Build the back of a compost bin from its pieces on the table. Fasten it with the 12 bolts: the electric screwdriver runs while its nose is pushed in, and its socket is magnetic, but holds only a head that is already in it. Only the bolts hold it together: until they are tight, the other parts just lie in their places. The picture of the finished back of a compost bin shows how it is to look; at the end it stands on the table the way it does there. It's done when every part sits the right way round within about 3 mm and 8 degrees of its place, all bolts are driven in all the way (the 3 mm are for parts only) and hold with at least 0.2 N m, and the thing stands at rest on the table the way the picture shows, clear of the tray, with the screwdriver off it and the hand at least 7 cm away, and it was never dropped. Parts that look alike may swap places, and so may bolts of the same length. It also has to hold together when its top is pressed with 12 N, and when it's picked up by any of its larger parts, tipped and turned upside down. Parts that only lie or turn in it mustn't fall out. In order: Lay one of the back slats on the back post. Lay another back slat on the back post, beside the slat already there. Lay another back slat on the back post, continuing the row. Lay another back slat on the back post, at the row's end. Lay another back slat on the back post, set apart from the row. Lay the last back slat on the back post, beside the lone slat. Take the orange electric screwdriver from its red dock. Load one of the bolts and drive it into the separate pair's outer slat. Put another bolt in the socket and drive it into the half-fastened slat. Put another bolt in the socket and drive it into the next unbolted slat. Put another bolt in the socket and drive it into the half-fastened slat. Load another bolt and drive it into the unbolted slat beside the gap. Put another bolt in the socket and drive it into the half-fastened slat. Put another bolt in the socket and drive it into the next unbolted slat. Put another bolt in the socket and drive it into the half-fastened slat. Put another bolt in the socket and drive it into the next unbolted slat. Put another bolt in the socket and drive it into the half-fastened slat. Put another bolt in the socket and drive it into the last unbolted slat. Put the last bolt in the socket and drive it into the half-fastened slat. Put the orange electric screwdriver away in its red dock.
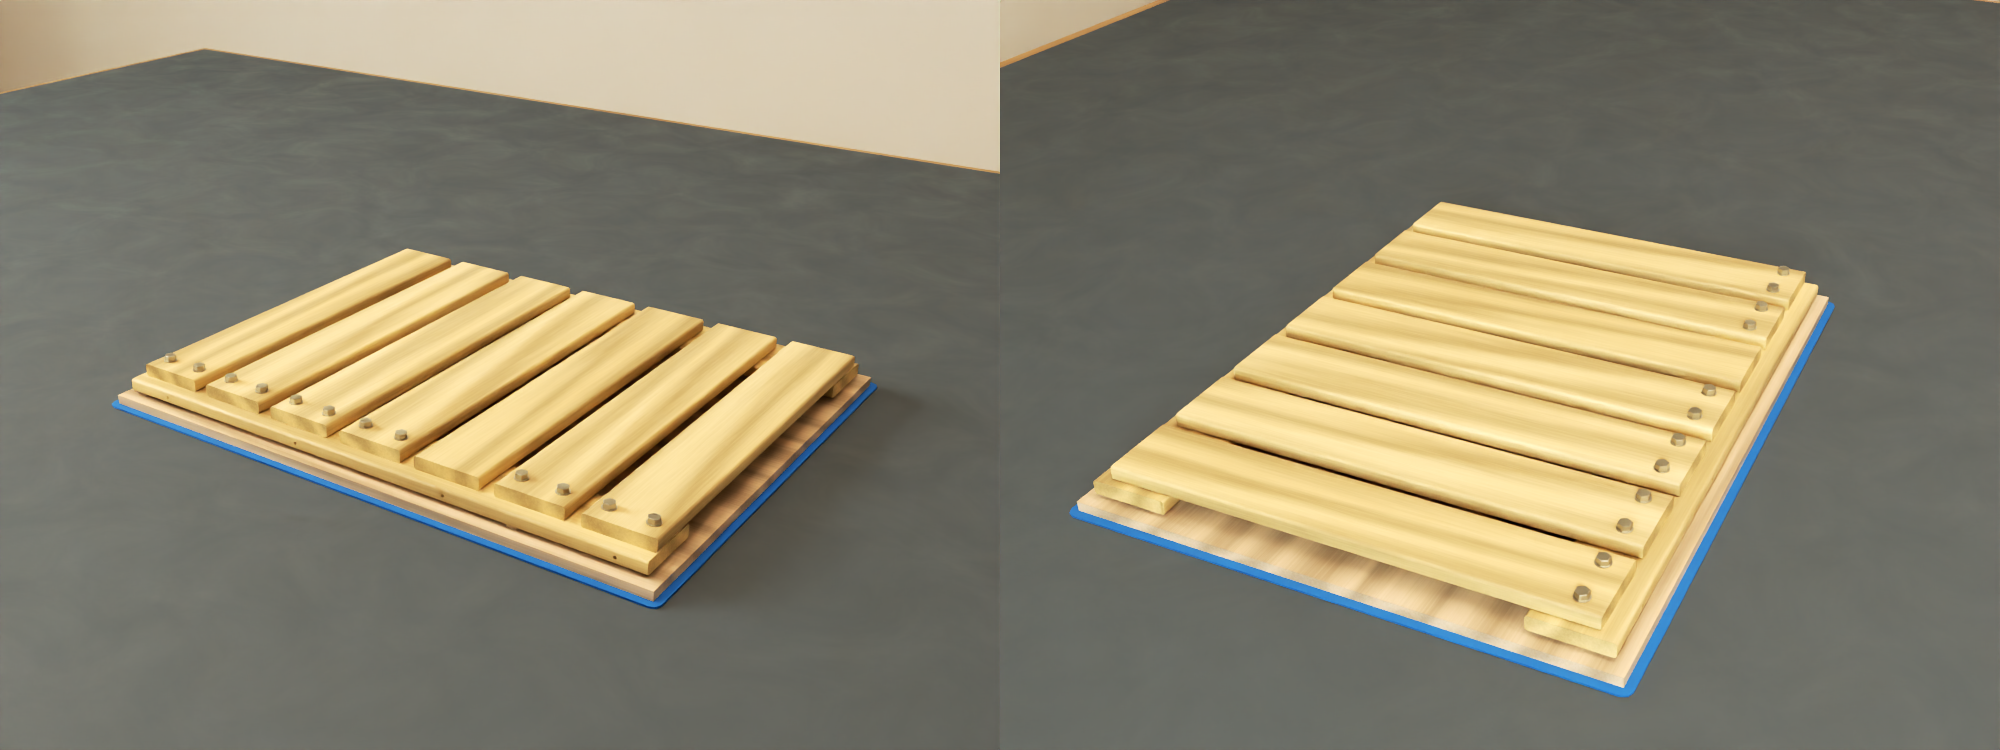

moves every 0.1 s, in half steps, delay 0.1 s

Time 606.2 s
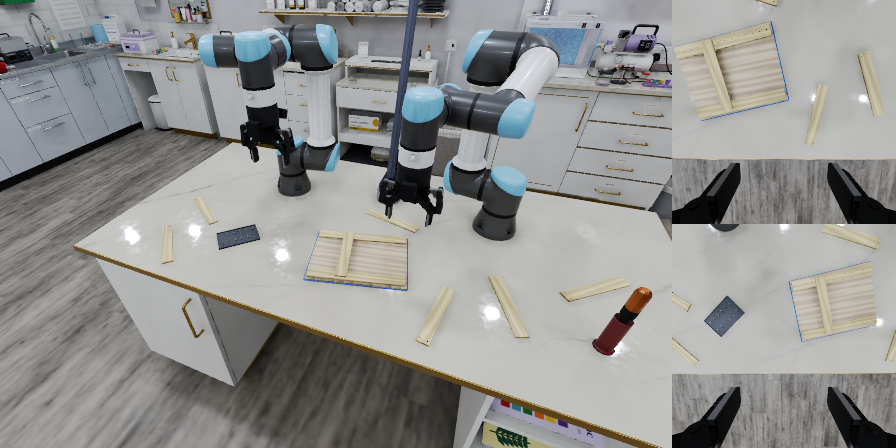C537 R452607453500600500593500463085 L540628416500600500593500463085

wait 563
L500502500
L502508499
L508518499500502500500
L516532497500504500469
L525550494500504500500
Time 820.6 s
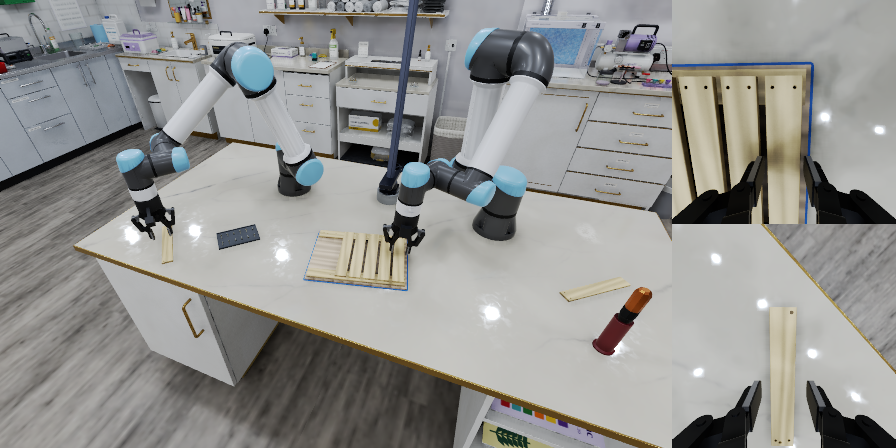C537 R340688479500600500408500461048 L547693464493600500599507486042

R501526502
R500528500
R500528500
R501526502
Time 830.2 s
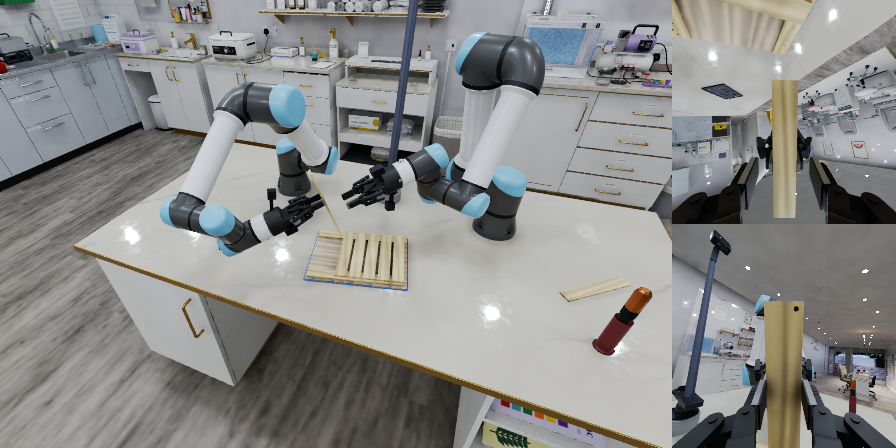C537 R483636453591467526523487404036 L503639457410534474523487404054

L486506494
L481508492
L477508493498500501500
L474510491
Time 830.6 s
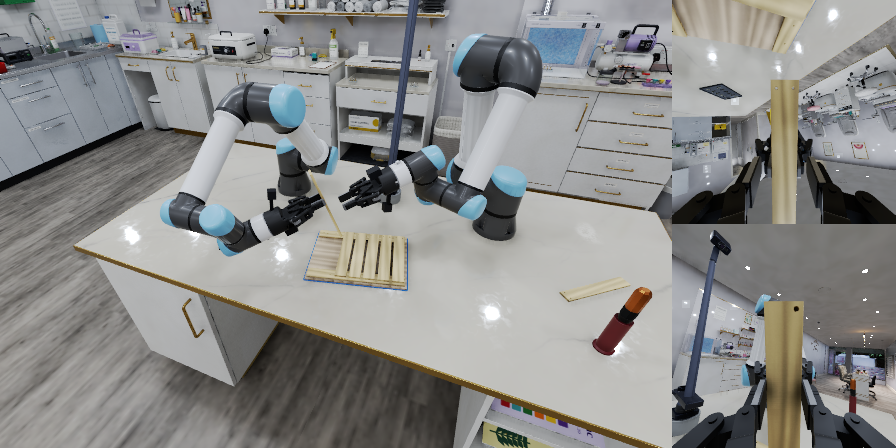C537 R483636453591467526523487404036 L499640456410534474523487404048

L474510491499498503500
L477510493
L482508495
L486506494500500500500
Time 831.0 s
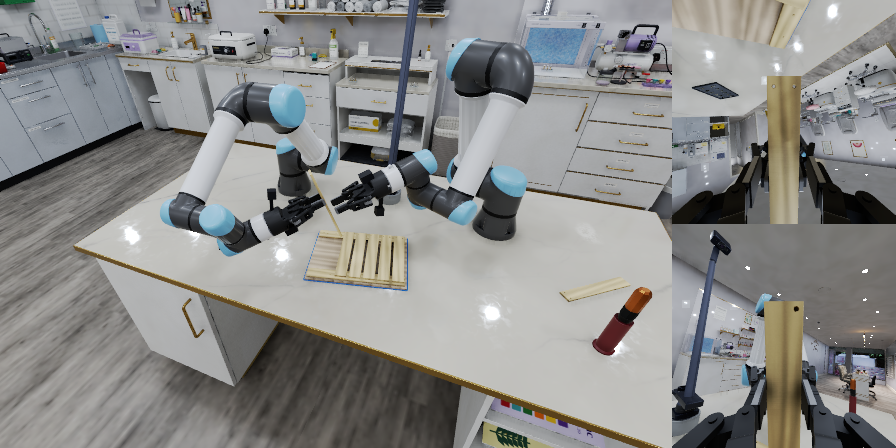C537 R483636453591467526523487404036 L494643455410534473524486404048

L490504495
L493502498
L497500499
L499500498
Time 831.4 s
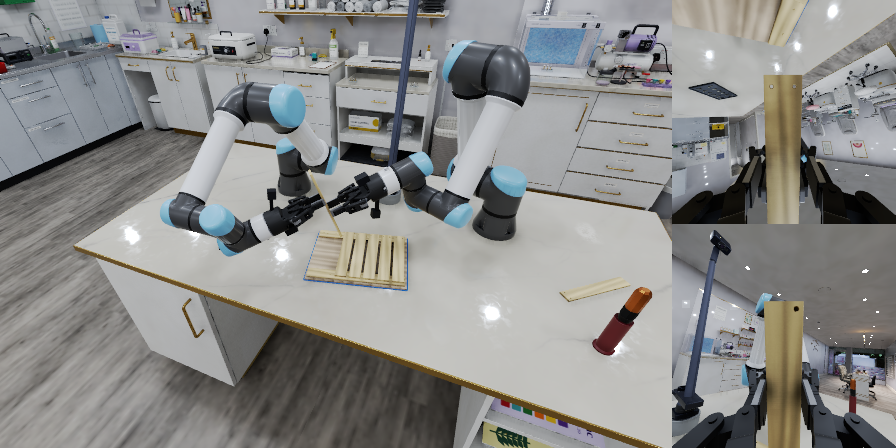C537 R483636453591467526523487404036 L492643454410534473524486404048

hold
L498500501
hold
hold
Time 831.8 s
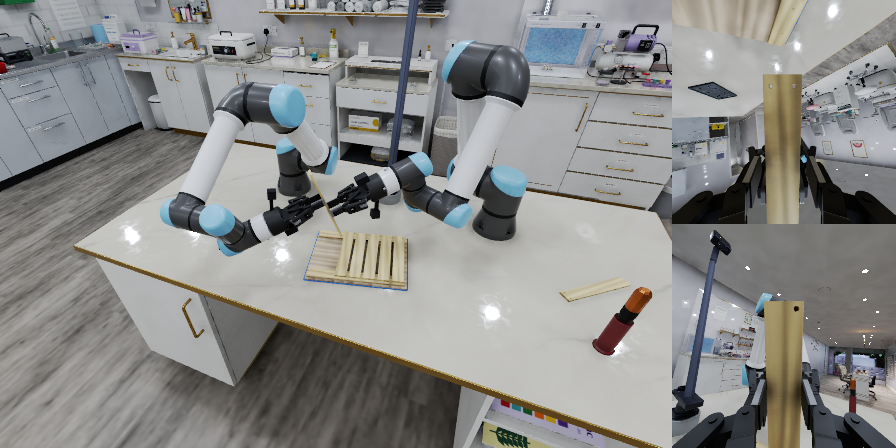C537 R483636453591467526523487404036 L492643454410534473524486404048

L500500500500500500485
hold
hold
hold
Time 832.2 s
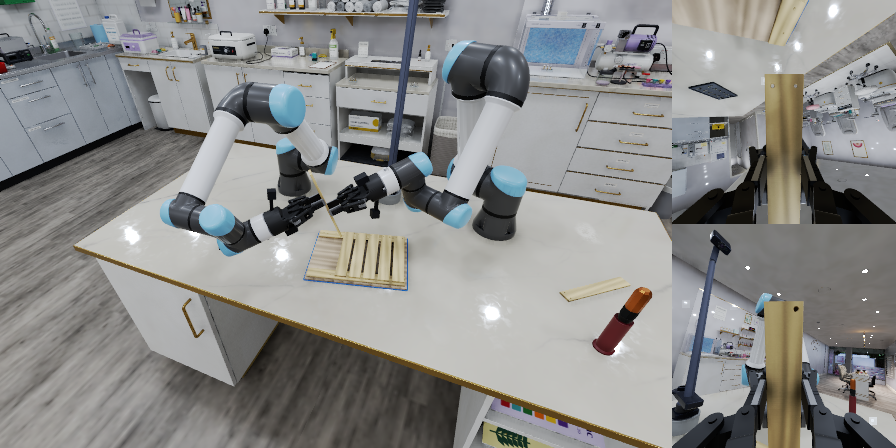C537 R483636453591467526523487404036 L492643454410534473524486404036

hold
L500500500500500500496
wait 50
R500498500500498500518
hold
hold
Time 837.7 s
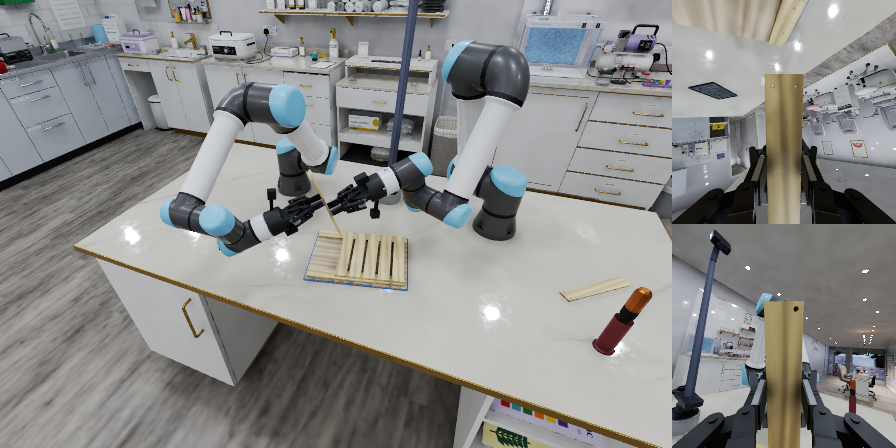C537 R483635453590467526523487404055 L492643454410534473524486404036

hold
hold
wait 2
R496502499
R487506498 L502500499
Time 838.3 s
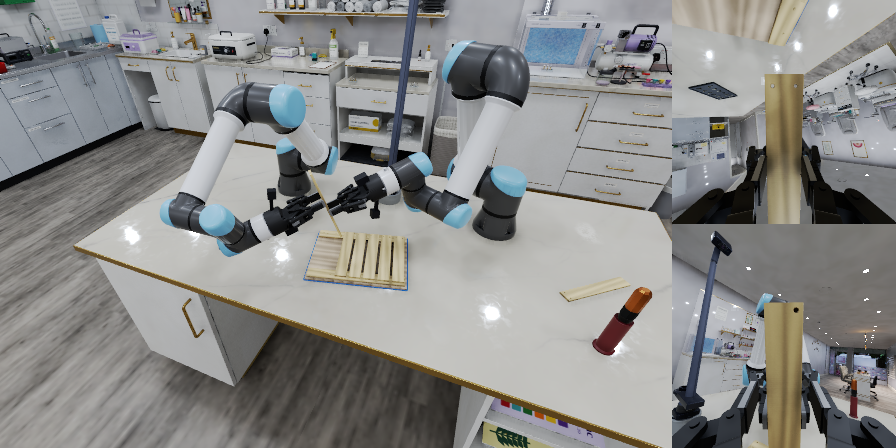C537 R483636453590467527524487404054 L492643454410534473524486404036

R473510494 L507498502
R462514491 L514496504
R453520490501500504500 L521494508502500499500
R448526496506498511500 L525496511505498496500
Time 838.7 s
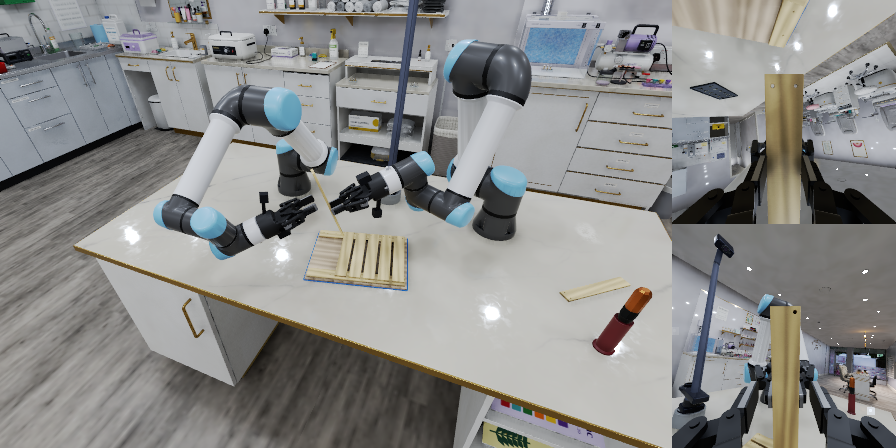C537 R475639451591467526524487404054 L495643455410534473524487404036

R449528506509496522500 L516506512512494492500
R454530519513494534460 L504520511522492484500
R453536530519494546460 L496536514534486476500
R449544537525496557460 L493548517545478469500
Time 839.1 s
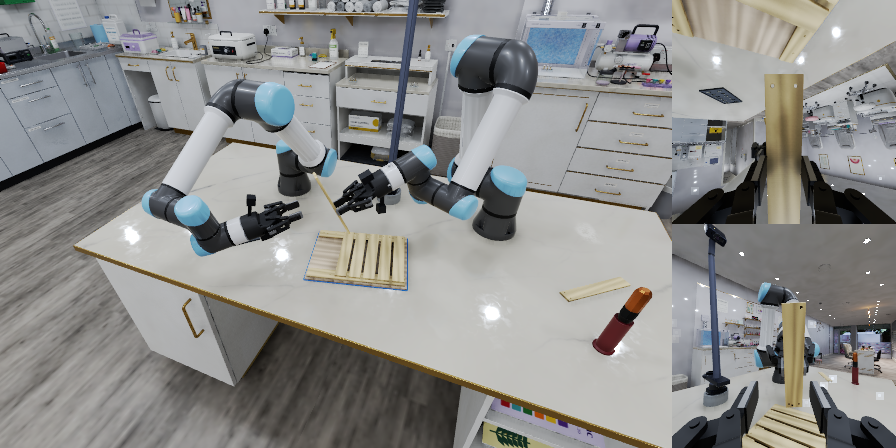C537 R464646455595486527528504404030 L496647457416547474529500404036

R444548543528500567478 L492558519551470463500
R442552548529504572500 L492564521554464458500
R439552547528510575500 L491564526551458454500
R437552545528514575500 L493564530548456453500
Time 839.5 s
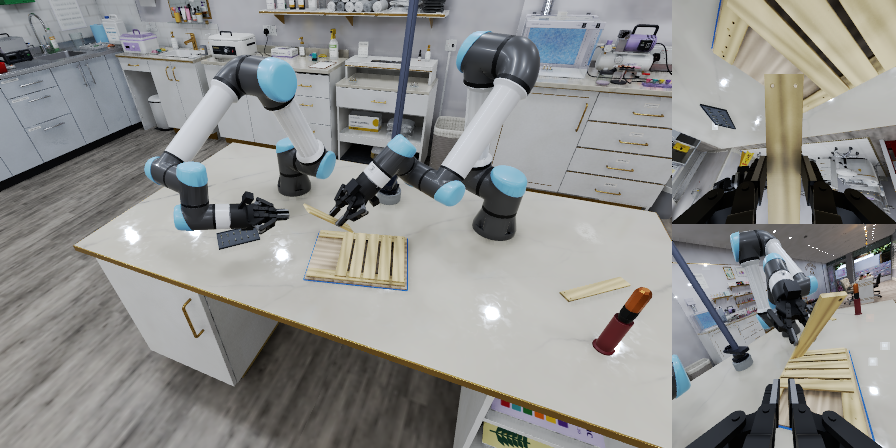C537 R451657465593527526515537408009 L494661462441578480556522421036

R437552545526518576500 L492564528542452453500
R435552548524524574500 L490562526537448452500
R435552552519530574500 L492562528530448450500
R435552552517534572500 L494558527525450452500
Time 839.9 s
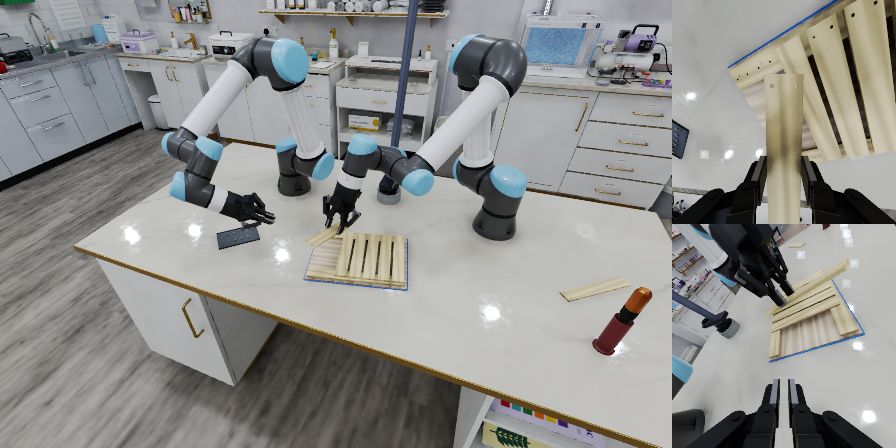C537 R437669475572567520474552418009 L492675468479597490588514455036

R436552550514536569500 L495554523518456458500
R436552550509538568500 L495554516512462465500
R435550548505542568500 L495554512507472475500
R436546543499544563500 L496546508505484484500
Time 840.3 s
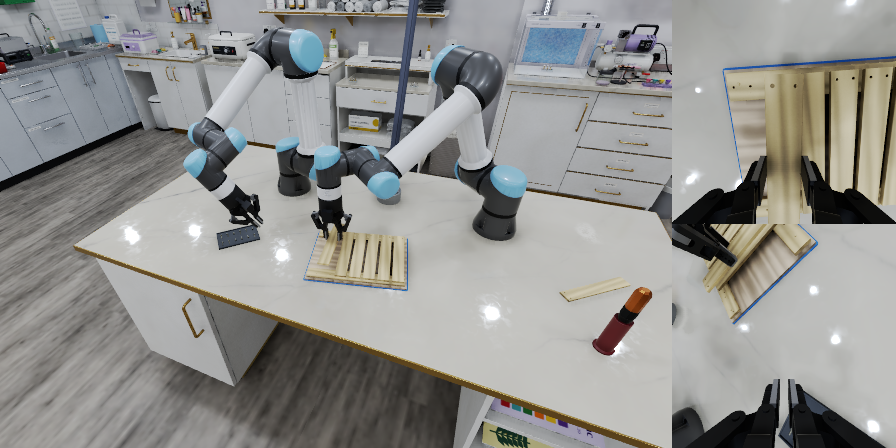C537 R423680486537592510430535437009 L491687472508600497598492483036

R443540539497540556500 L497530503
R454534534494534548500 L500514500501498497500
R466534524494524535500 L500504500
R478534516495516525500
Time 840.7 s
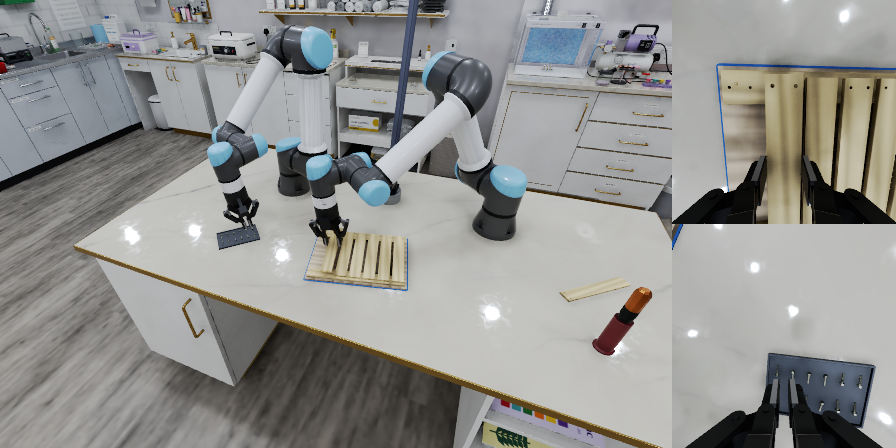C537 R412688492506600501409506458009 L490691472511599499598488486036

R488528510498508513500
R495516504500502506500
hold
hold
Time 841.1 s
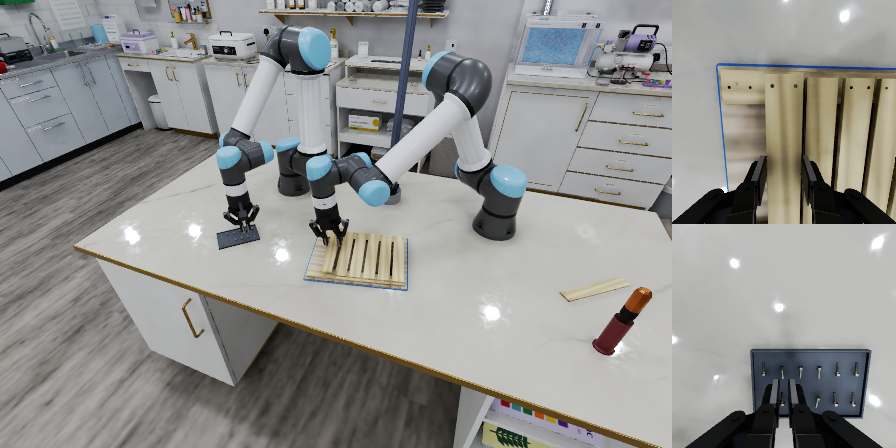C537 R410692494500600500407500462009 L490691472511599499598489486036

R503502501
hold
R500500500
hold
hold
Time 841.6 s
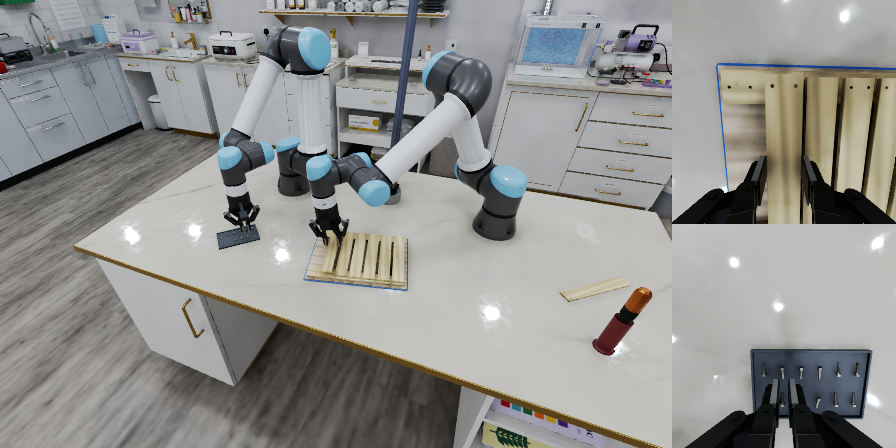C537 R410692494500600500408500462009 L490691472511599499598489486036

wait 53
L500504500
L500508500501500502500
L500510500
L499510498499500504500
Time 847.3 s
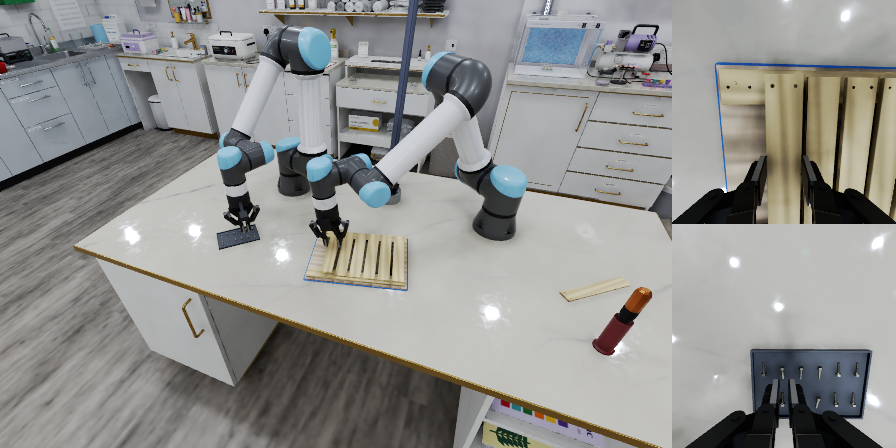C537 R410692494500600500408500462009 L490692472511599499598489485036

L499510498
L500508500
hold
L501502502
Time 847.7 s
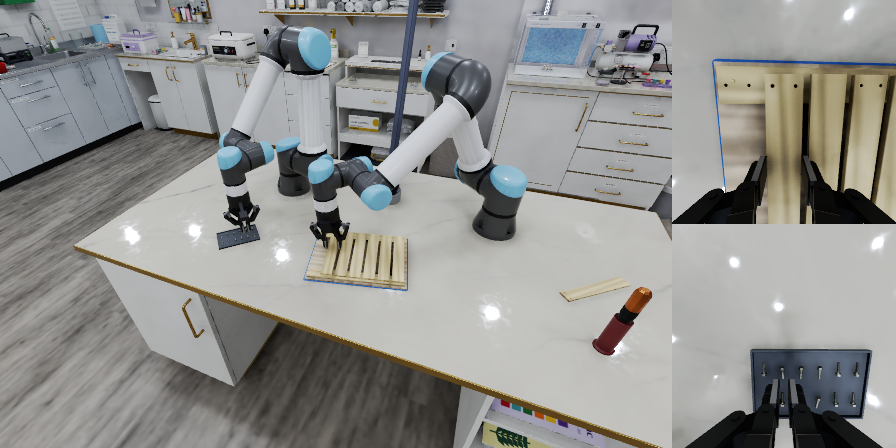C537 R410692494500600500408500462009 L490694472509600499599491486036

hold
L500502500
L500502500
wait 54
L500502500500500500514
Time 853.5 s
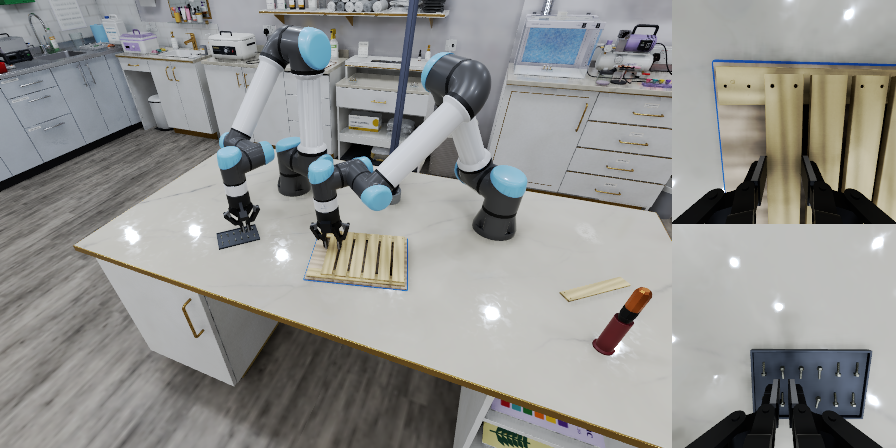C537 R410692494500600500408500462009 L490694472509600499599491486036

L500502500500500500506
hold
hold
hold
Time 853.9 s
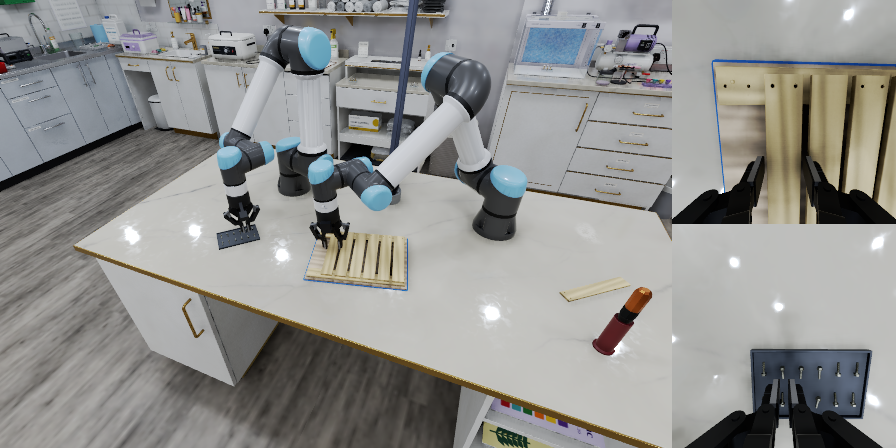C537 R410692494500600500408500462009 L490694472509600499599491486042

hold
L500498500
L500496500
L500494500
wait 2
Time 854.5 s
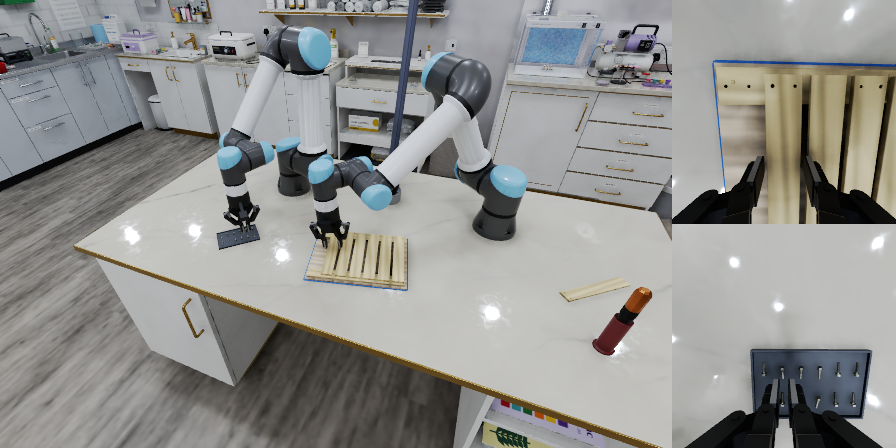C537 R410692494500600500408500462009 L490694472509600499599491486042

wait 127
L500494500
L500488500
L500472500
L502460499500498500500
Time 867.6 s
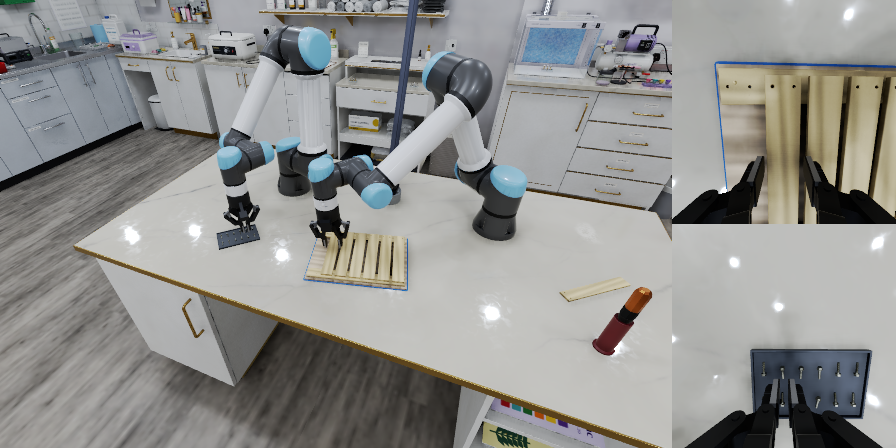C537 R410692494500600500408500462009 L490692472509600499599491486042

L510458499500496500500
L523470495500494500500
L543480490500488500500
L562490484498480501500
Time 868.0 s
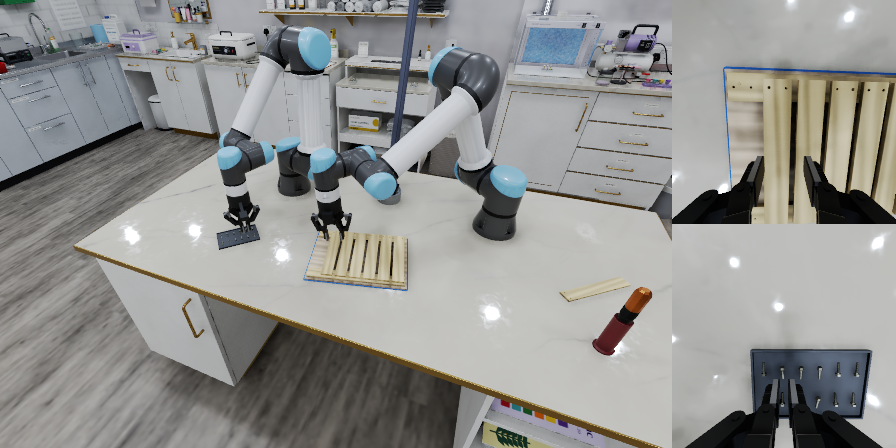C537 R410692494500600500408500462009 L494684471509600499599491489042

L582496480498476501500
L596498478498472501512
L602498476498470501500
L602496476498470501500
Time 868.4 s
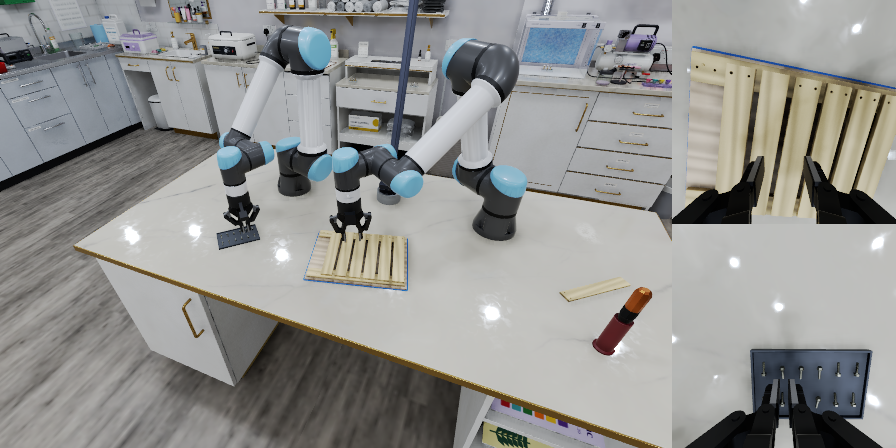C537 R410692494500600500408500462009 L513683467507600500599493509055

L602496476498470501500
L603498475497468499500
L605500473497468499500
L609500472497470499500
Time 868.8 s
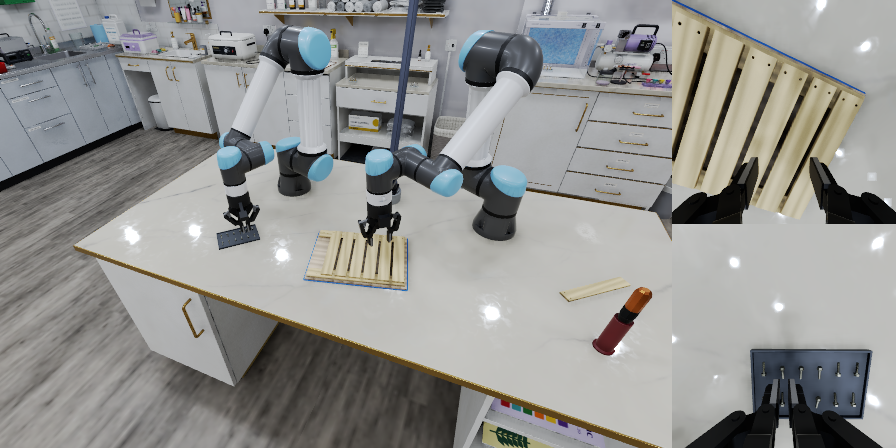C537 R410692494500600500408500462009 L535682461506600500595494532054

L607500472497470499500
L605500475497468499500
L603500475497470499500
L603500474497470499500
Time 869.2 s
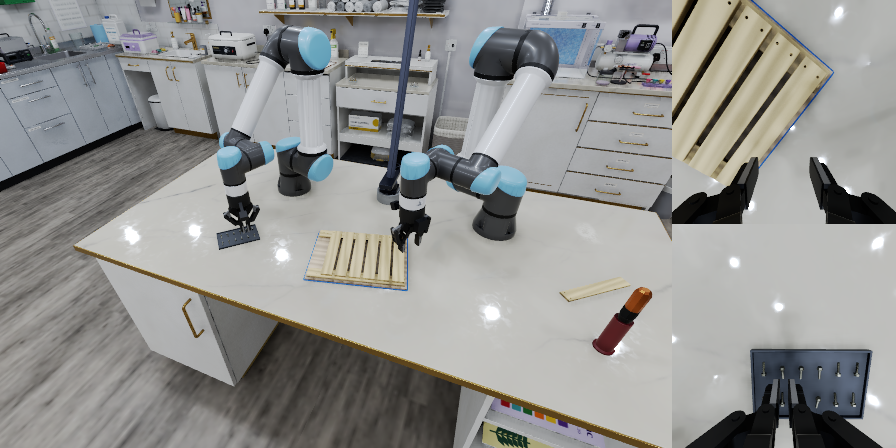C537 R410692494500600500408500462009 L558683456505600500585496553054

L605498473497468499500
L607498474497468499500
L605498475497470499500
L605498473497470499500
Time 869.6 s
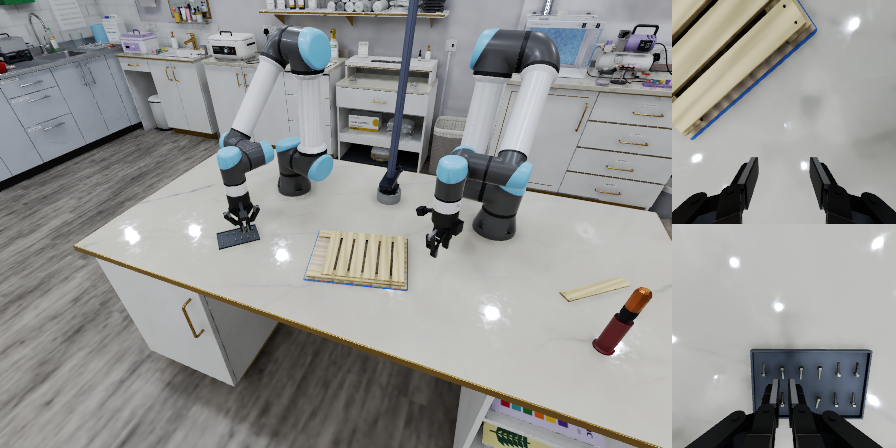C537 R410692494500600500408500462009 L581682450503600500570498571054

L607496472497468499500
L609496474499468498500
L607496474499470498500
L605496475499470498500
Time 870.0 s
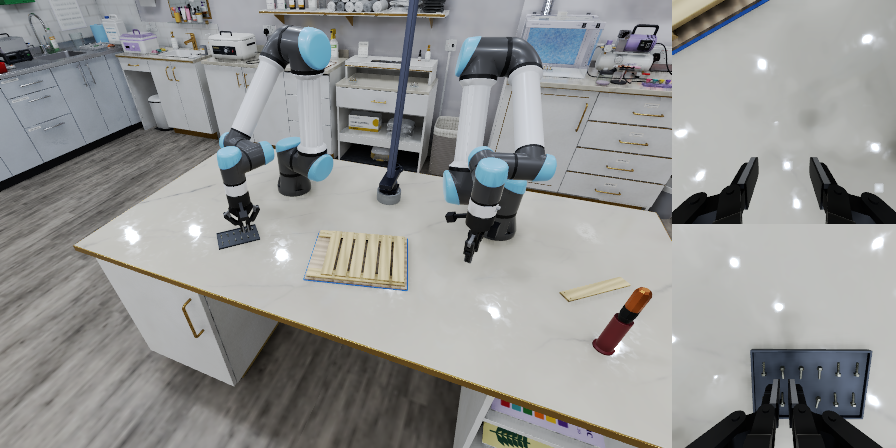C537 R410692494500600500408500462009 L604682445502600500552499586054

L605496475499468498500
L606498477499468498500
L605496475499470498500
L609494474499470498500
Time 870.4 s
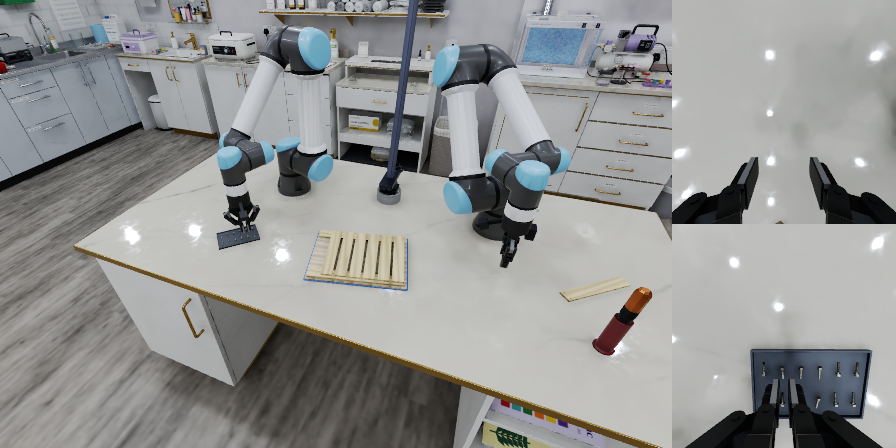C537 R410692494500600500408500462009 L627682440501600500530500595054

L609496472499470498500
L609498472500468500500
L607498472500468500500
L607498472499470498500
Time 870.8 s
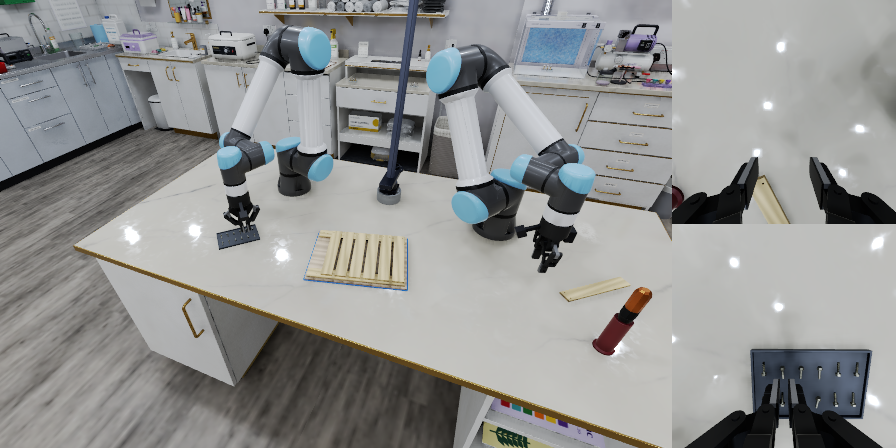C537 R410692494500600500408500462009 L650681434500600500507500600054

L605498473499470498500
L601498474499470498500
L593498477499472498500
L582502480499476498500
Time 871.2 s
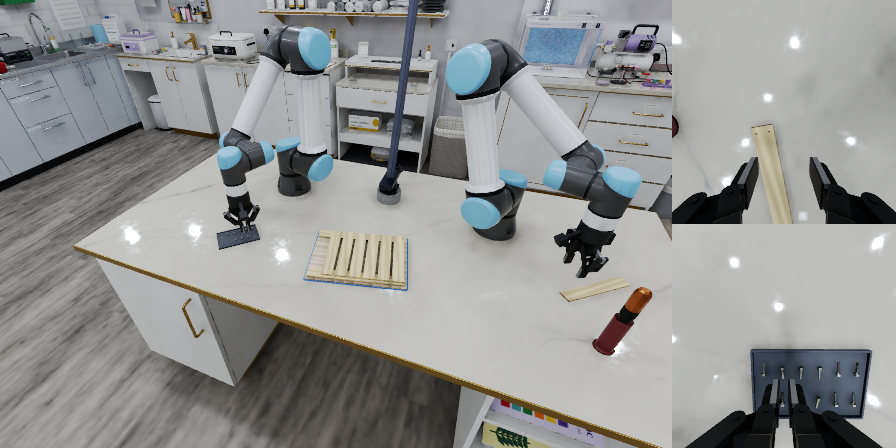C537 R410692494500600500408500462009 L671681428499600500484500599054

L562514484500482500500
L541524489500490500500
L523522493499494498500
L510514497
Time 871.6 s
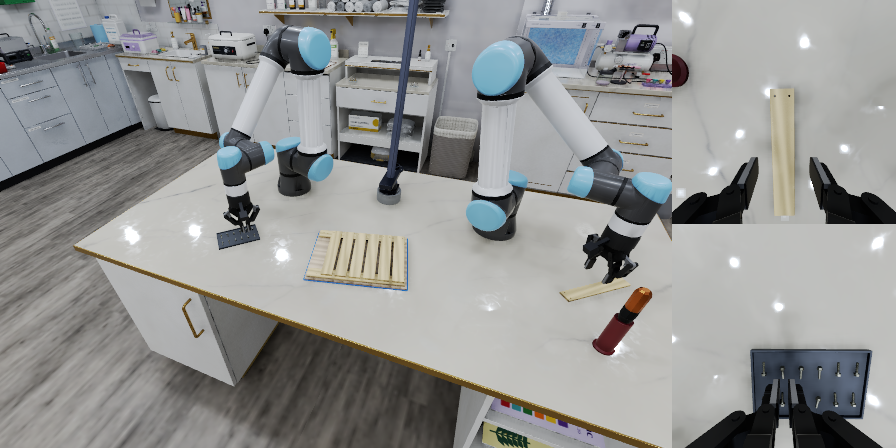C537 R410692494500600500408500462009 L683684425499600500473500596054

hold
L502502499
hold
hold
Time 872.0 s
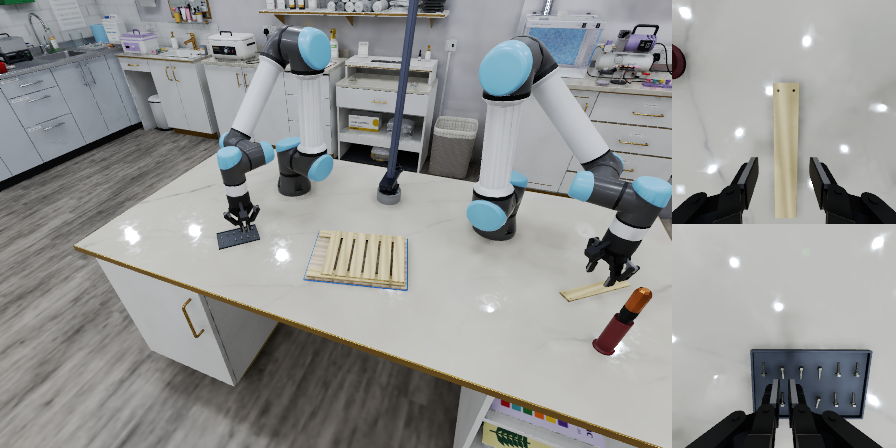C537 R410692494500600500408500462009 L684686425499600500472500596054

hold
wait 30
L500502500500500500494
L498510501
L499520503
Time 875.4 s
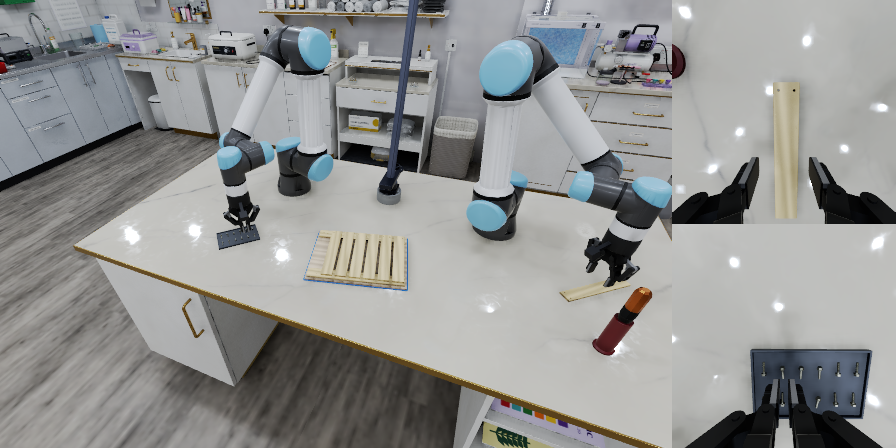C537 R410692494500600500408500462009 L684687425500600500472500596048

L499526503
L501528504
L501528504499500498500
L501526502
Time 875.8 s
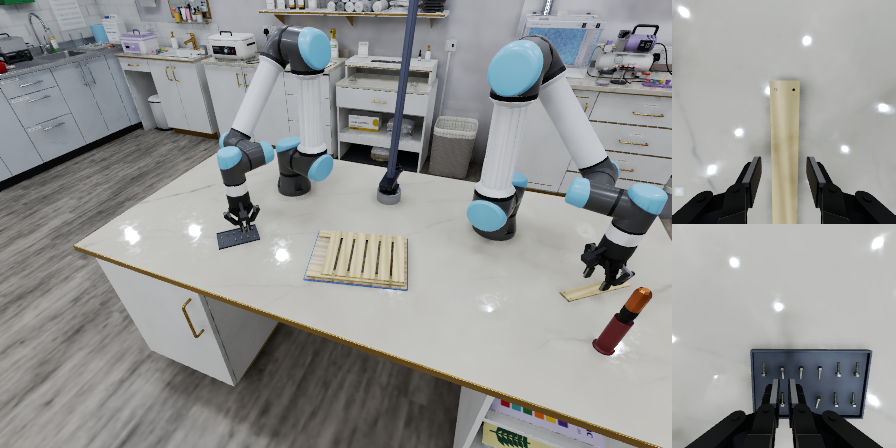C537 R410692494500600500408500462009 L684692426500600500472500596048

L500524500
L500522500
L501516502
L501512502
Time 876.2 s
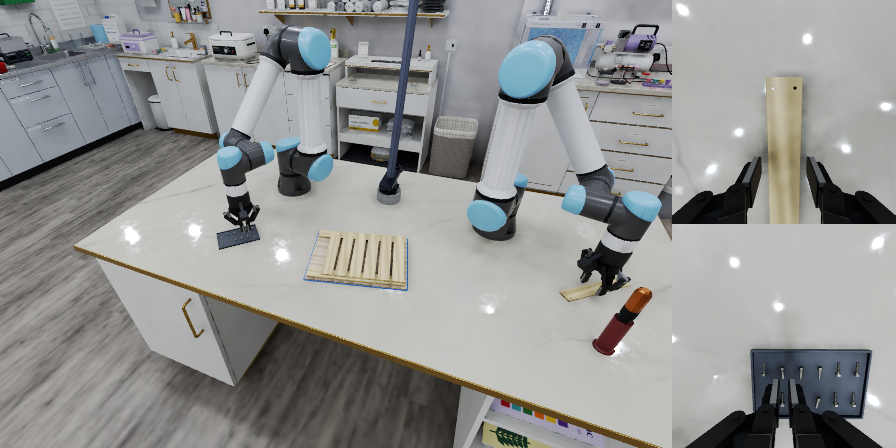C537 R410692494500600500408500462009 L684697426500600499472501596048

L500508500
L500504500
L500502500
hold
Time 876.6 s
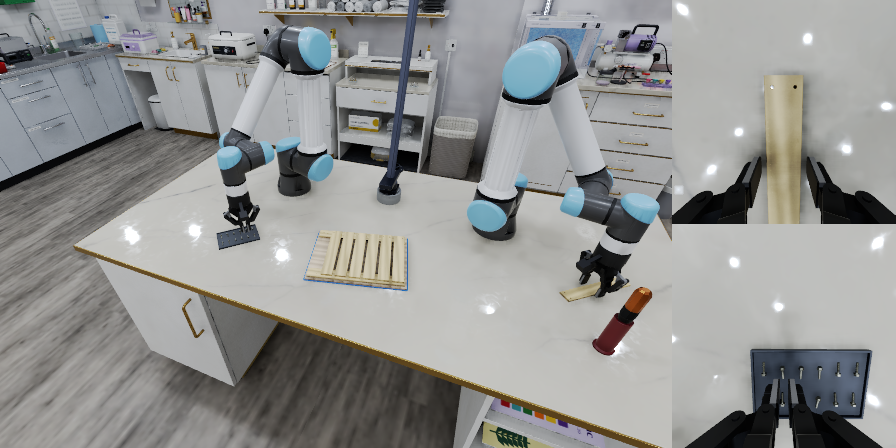C537 R410692494500600500408500462009 L684698426500600499472501596048

hold
L500500500500500500485
hold
hold
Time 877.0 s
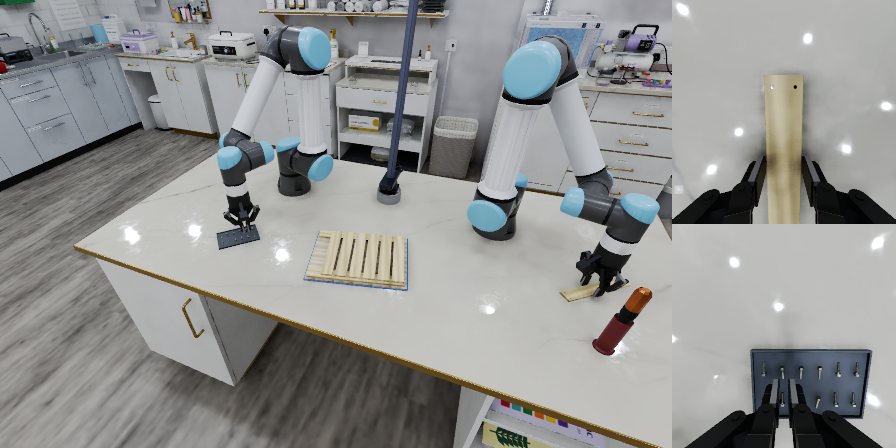C537 R410692494500600500408500462009 L684698426500600499472501596036

L500502500
hold
L500502500500500500496
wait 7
L500500500
L500496500
L500488500
L498470501
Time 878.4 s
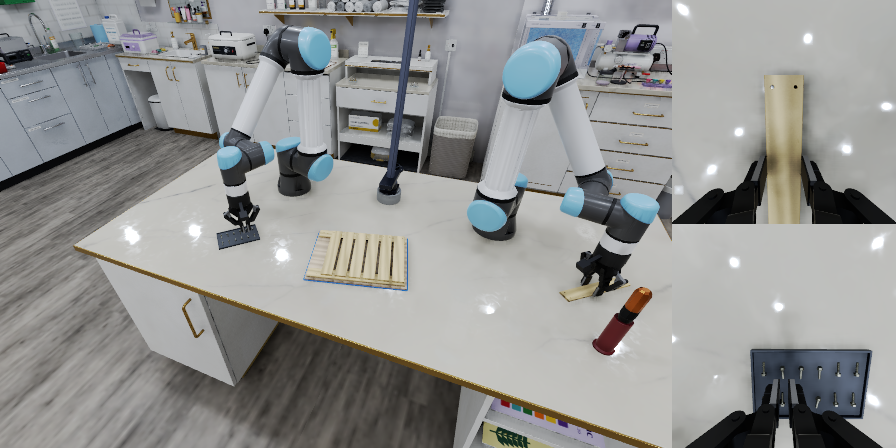C537 R410692494500600500408500462009 L684698426500600499472501596036

L496456501
L489454504502502499500
L477462507502506499500
L457478511500512500500
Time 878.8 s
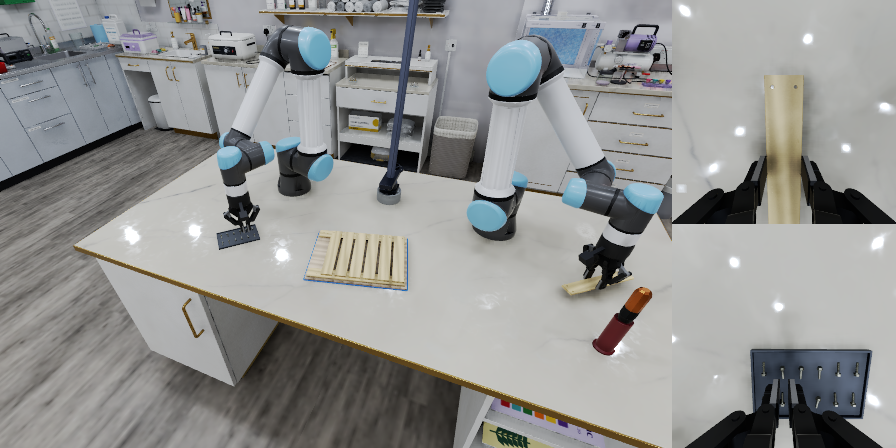C537 R410692494500600500408500462009 L682689427501600499474501596036

L435492514500518500500
L416496519502524499500
L403498525502528499500
L397498525500528500500
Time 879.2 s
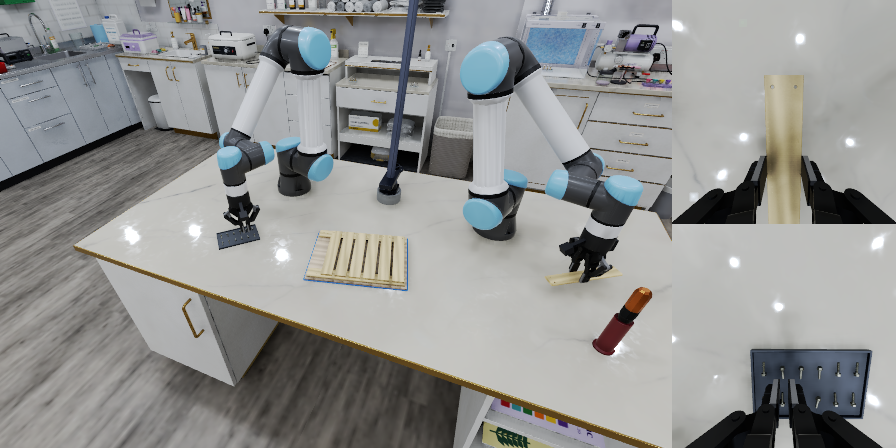C537 R410692494500600500408500462009 L667687430502600500489501599036

L397496525500528500500
L395496525502530499500
L397500525503530501500
L396500523501530502500
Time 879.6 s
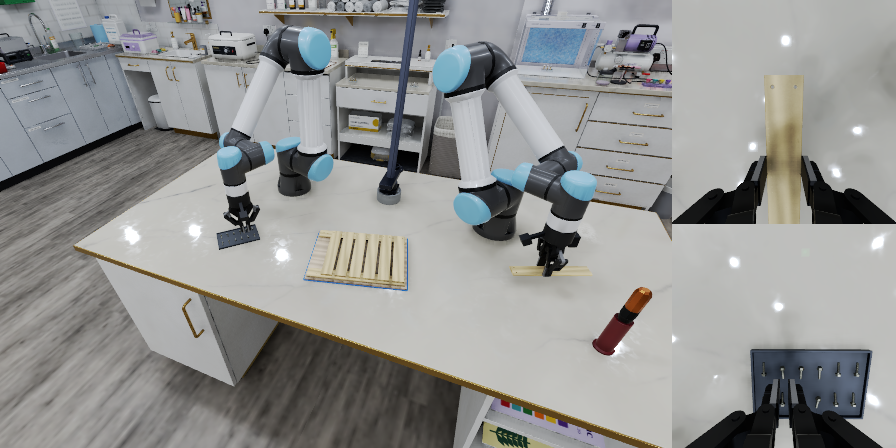C537 R410692494500600500408500462009 L644686436504600499511500599036

L395500521501530502500
L393500521502530499500
L394502523502528499500
L396500523501528502500
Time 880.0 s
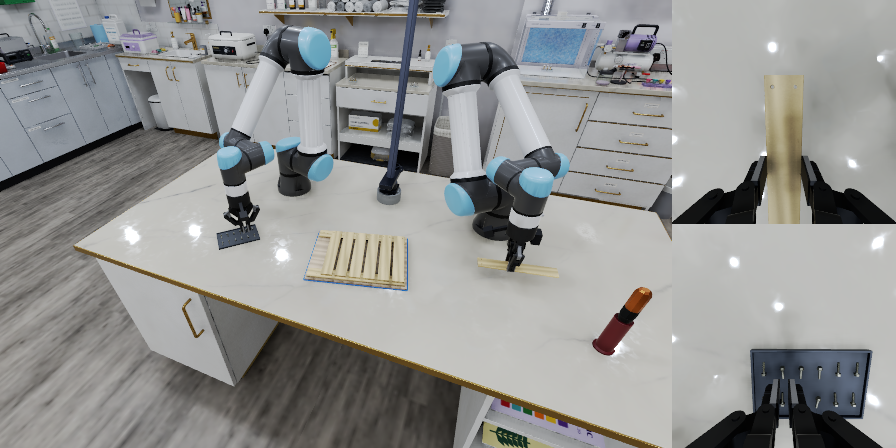C537 R410692494500600500408500462009 L621686441505600500533499595036

L394498523501530502500
L393500521503530501500
L393502521503530501500
L395502521503530501500
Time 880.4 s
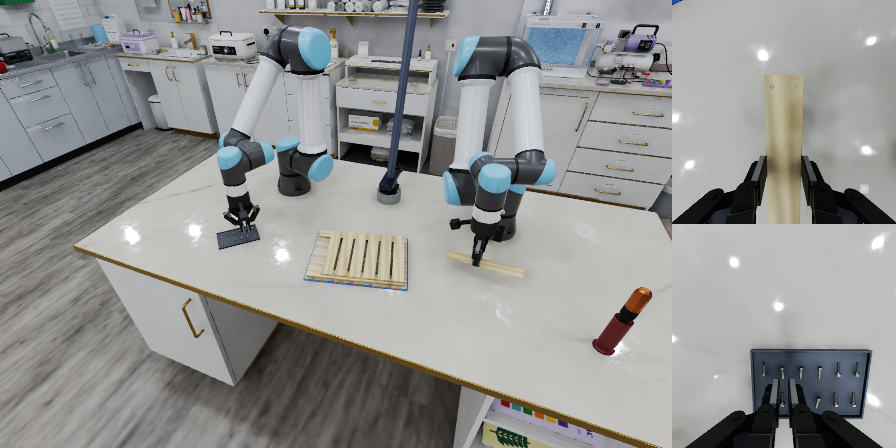C537 R410692494500600500408500462009 L598686446506600499553497585036

L395502521503530501500
L395500521503528501500
L392498524503528501500
L392496524503530501500
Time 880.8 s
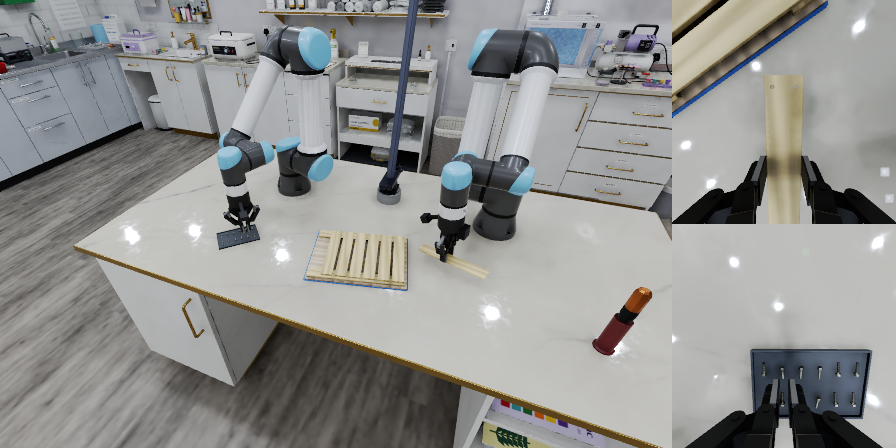C537 R410692494500600500408500462009 L575686452508600499570495571036

L394498523503530501500
L394500523503530501500
L394502523503528501500
L393500521504528501500
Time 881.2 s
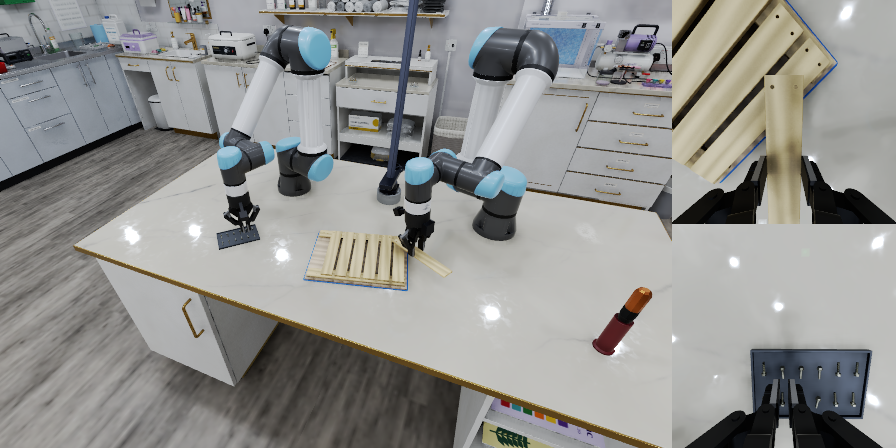C537 R410692494500600500408500462009 L553686457509600498584493553036

L392500522504530501500
L390500523504530501500
L390500523503530501500
L390498524503528501500
